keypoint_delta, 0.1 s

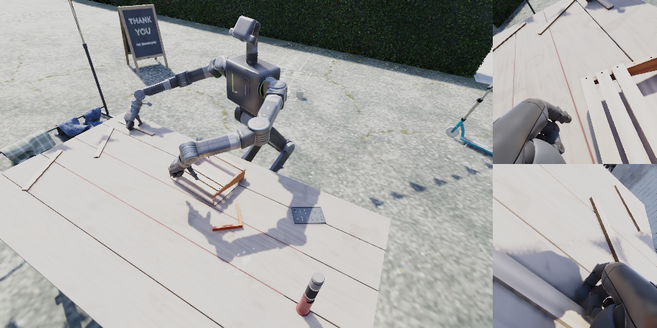R -683 952 1437, 0 100 0, -48 0 -88, 27, tips 17 18 106, 17 76 107, 6 44 74, -10 40 65, -21 39 60. L -239 824 873, 21 97 13, 90 -14 -42, 72, tips 15 12 123, 15 -105 124, 6 -43 74, -9 -40 66, -21 -39 59. Base. Camera 948, 3 65 76, 100 -5 0

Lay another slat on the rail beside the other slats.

R500502500498501497502501504t500504500i500498501m500500500r500500499l500500500 L500500500496501502504500498t500500500i500500500m500500500r500500500l500500501 B500500500
